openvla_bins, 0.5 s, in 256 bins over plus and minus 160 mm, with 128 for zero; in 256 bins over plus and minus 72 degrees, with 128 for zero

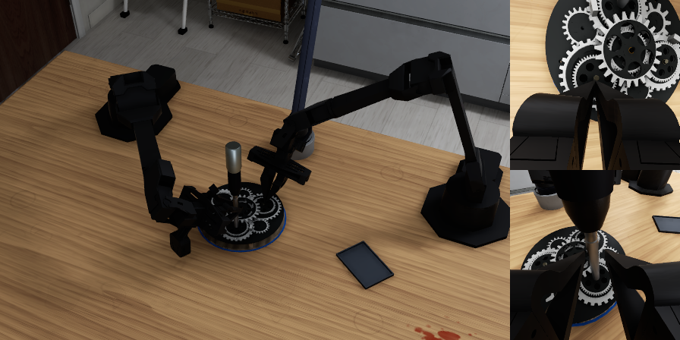R -48 88 1584, 70 3 71, 61 48 -63, 23. L 30 66 1674, -29 86 43, -88 -41 23, 0. Camera 1231, -1 -73 -68

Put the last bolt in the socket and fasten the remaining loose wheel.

128 134 136 129 129 130 116 128 128 128 128 128 128 0
